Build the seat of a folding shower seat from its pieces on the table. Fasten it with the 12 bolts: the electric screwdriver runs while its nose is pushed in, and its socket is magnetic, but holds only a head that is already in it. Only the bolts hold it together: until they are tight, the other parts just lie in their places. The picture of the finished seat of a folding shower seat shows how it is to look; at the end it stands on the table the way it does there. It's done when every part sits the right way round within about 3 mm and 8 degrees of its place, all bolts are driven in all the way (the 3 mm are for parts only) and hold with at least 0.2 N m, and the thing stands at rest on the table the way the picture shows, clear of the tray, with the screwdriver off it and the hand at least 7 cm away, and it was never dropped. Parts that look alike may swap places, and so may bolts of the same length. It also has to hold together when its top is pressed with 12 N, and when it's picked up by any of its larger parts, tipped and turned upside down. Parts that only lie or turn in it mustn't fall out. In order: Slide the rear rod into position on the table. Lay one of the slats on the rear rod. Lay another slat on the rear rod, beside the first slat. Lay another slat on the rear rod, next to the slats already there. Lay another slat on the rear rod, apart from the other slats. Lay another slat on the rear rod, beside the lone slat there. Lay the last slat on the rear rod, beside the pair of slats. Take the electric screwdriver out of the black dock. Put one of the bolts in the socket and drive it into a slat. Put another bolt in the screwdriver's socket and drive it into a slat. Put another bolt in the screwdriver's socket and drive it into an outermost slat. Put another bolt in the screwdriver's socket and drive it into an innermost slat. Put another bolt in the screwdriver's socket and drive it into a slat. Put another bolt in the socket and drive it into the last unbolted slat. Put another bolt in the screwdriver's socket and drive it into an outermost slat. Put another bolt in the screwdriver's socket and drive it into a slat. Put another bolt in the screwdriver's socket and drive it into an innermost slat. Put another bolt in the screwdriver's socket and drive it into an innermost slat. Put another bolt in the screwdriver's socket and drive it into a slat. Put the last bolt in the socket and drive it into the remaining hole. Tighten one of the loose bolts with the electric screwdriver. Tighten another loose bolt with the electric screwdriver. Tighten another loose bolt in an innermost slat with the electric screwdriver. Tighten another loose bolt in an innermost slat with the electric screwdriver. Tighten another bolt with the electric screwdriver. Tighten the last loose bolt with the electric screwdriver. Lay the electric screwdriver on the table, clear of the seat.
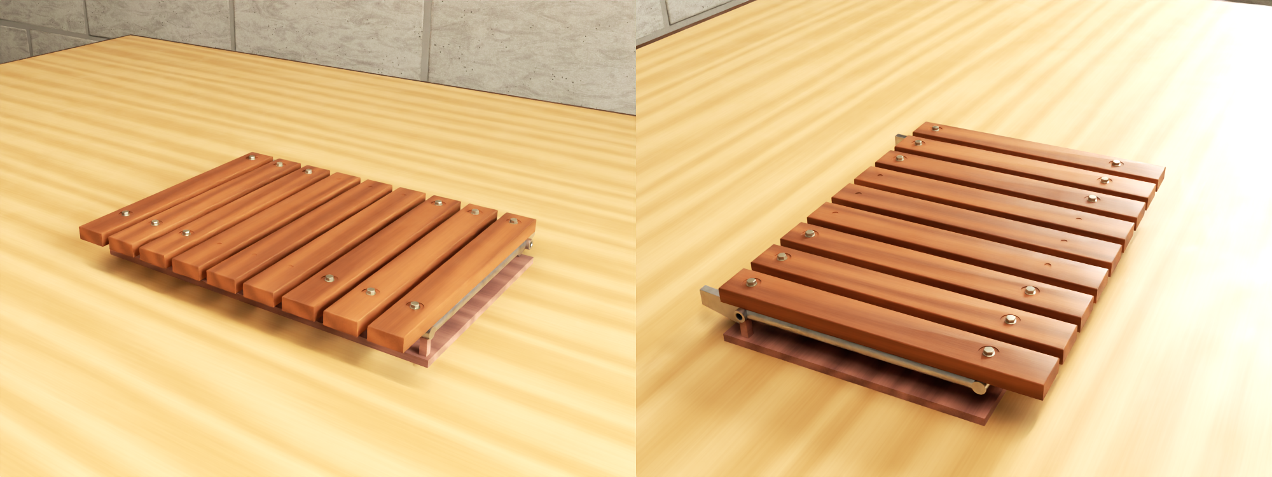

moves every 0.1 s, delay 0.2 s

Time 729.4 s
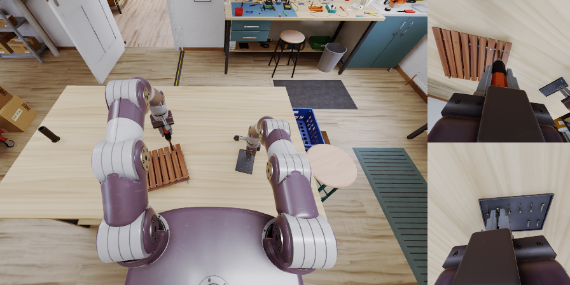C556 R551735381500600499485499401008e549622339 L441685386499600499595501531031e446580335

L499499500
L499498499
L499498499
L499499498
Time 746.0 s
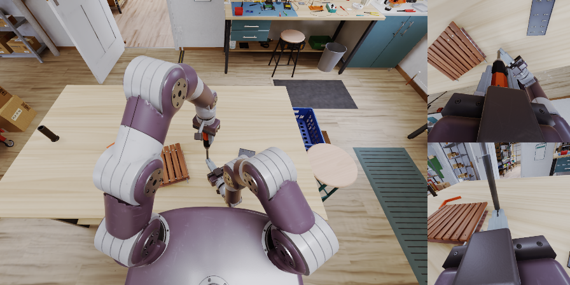C556 R491705359451511587587500549002e520629308 L492661359499600499589500455031e474554314

L501499498
L501499498
L501499499
hold
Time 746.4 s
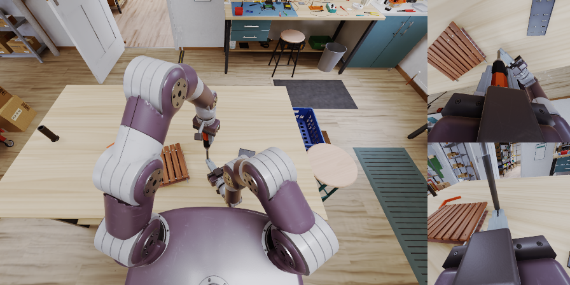C556 R491705359451512587587500549002e520629308 L492661359499600499589500455031e474554314

L501499500
L500499501
hold
L499499500
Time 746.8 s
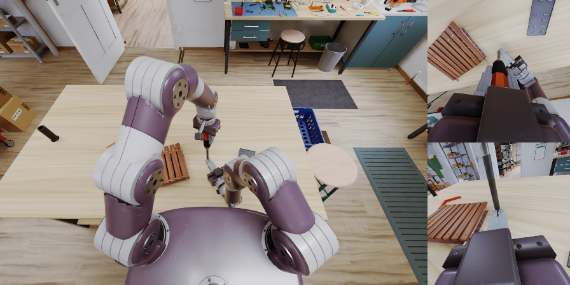C556 R491705359451512587587500549002e520629308 L492661360499600498589500454031e474555314

L499499499501505500500
L500499498501512500500
L501499498501525500500
L501499498500538500500
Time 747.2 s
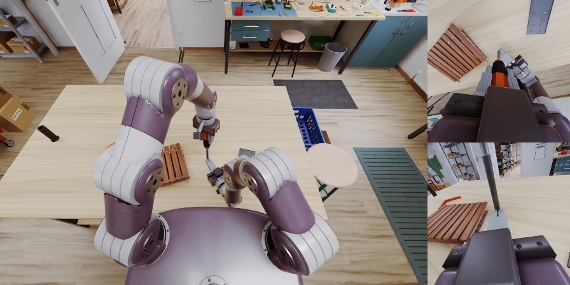C556 R491705359451511587587500549002e520629308 L492661359499600499585500447031e474554314

L501498498500545500500
L500498498500547500500
L500498498500547500500
L500498499500545500500
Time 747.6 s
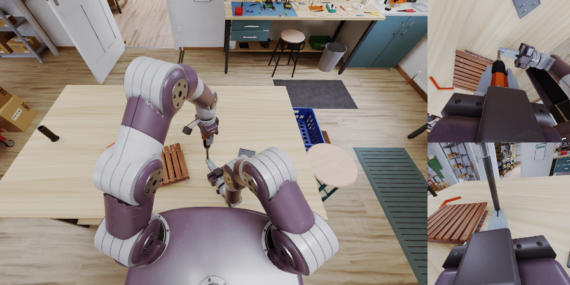C556 R491705359451511587587500549002e520629308 L492661359499600499543499410031e474554314

L500498499500516500500
L500498499501476500500
L501498499501453500500
L501499499500447500500
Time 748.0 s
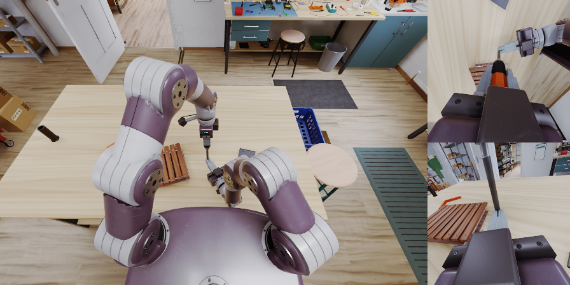C556 R491705359451511587587500549002e520629308 L492662359499600499507499400031e474555314

L500499499500448500500
L500499499500449500500
L500499499500464499500
L500499498500486499500
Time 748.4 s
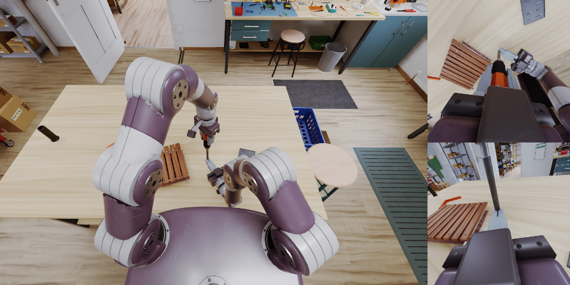C556 R491705359451511587587500549002e520629308 L492662359499600499582500443031e474555314

L500498498500497500500
hold
hold
hold
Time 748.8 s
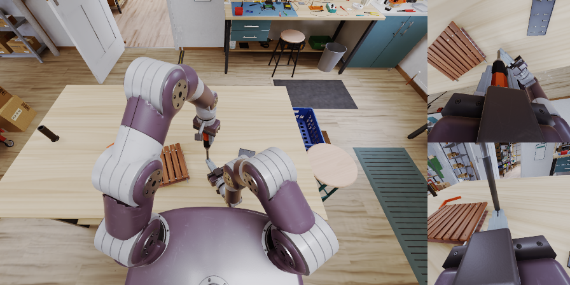C556 R491705359451511587587500549001e520629308 L492662359499600499589501455031e474555314

L500499499
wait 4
R500499499500500500519
hold
hold
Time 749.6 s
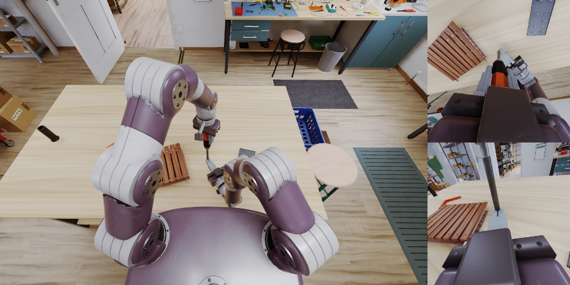C556 R491705359451511587587500549001e520629308 L492662359499600499589500455031e474555314

hold
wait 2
R501499497
R503498494
R506498492500500499500 L500497499
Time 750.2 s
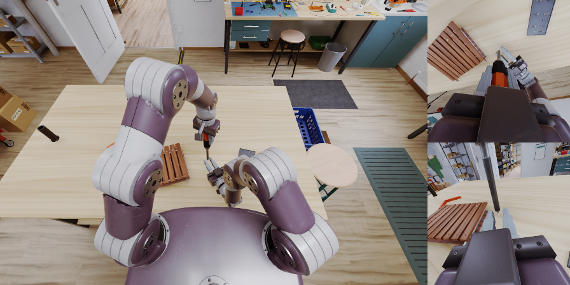C556 R491705359451512587587500549020e520629308 L492662359499600499589500455031e474555314

R511500491499501498500 L499495500500499500500
R518502495498503494492 L494495503500497500500
R523505502496505490500 L487498507501493500500
R528510512492506485500 L479502513501488500500
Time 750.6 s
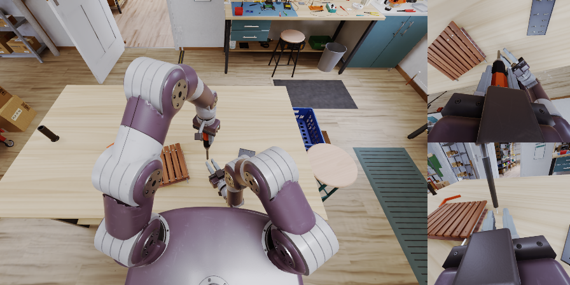C556 R494705356452513587587499549020e521628307 L492661359499600498589500455031e474555314

R534515521489506480500 L471506520500484500500
R537517525486505477500 L465510524500482500500
R539517524484504476500 L462512525500480500500
R541516520481502475500 L461513525501480500500
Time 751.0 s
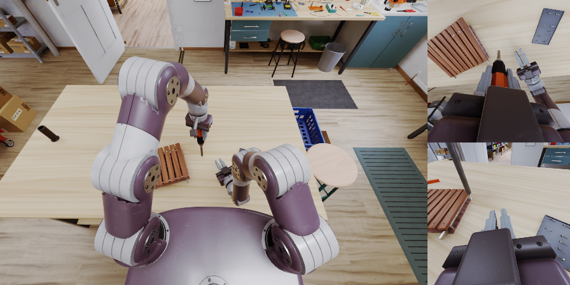C556 R509711363466536587589481542012e529619315 L481663367500600498597500475031e467558320

R542514515479499474500 L461514525501480501500
R539511509477496476500 L461514525501480501500
R535507503475493479500 L462514525501481500500
R530503498473490482500 L465514523501484500500
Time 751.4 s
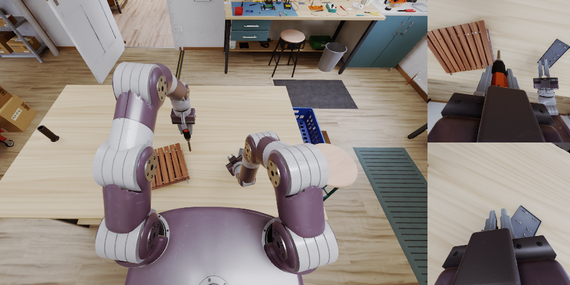C556 R527718370486569571578463551012e538608321 L464670379500600498600500505031e458567328

R526498495472487485500 L471513519501487501500
R520494494476488490500 L481509512501491501500
R513493495483491494500e506488513 L492504505501496500500
R509494495488493496500e503488524 L498501502
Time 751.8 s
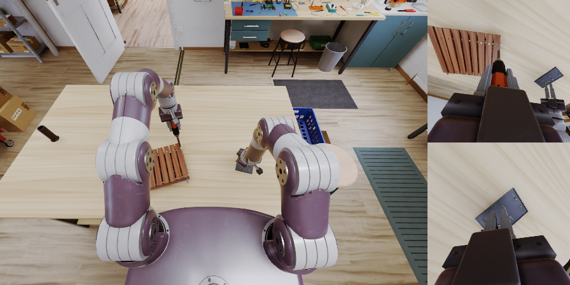C556 R539719370496591542560469574012e543600325 L451676387500600498596501526031e452575333

R508495495489494497500e503488529 L499501501500499500500e499507502
R508496494489494497500 L498502501
R508497493488493498500 L499500500500499500500
R507498494487491499500 L500496499
